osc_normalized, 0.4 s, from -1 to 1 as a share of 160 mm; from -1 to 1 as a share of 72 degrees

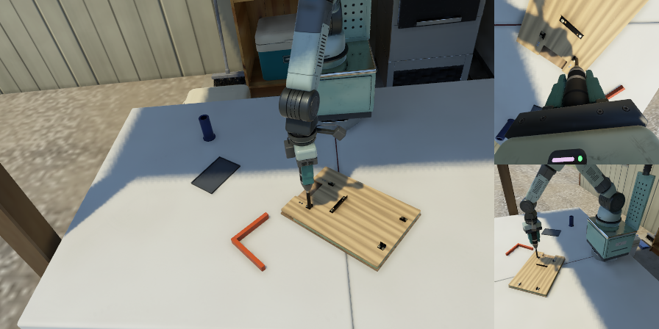R 462 -92 922, -1 1 -100, 99 17 -1, 36. Camera 1205 -51 1654, -72 -19 -67, -10 98 -16

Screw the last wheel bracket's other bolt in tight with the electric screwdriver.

[-0.004, 0.020, -0.007, 0.000, 0.000, 0.000, 1.00]
